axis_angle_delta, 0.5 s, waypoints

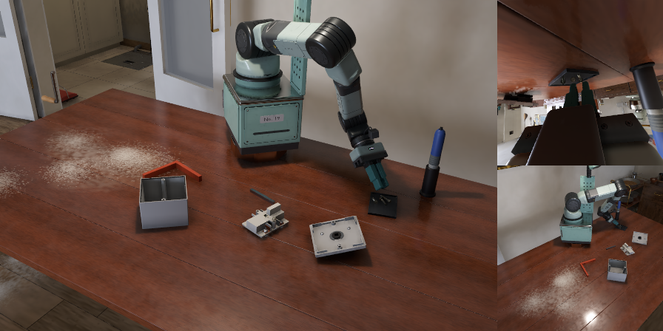R -273 374 41, -15 75 -64, -98 -20 0, 11. Camera 419 1519 820, -21 -85 -49, -97 24 1

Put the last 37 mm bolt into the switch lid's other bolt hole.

position: -0.3 1.0 -2.0; rotation: 0.63 0.55 0.56 0.1
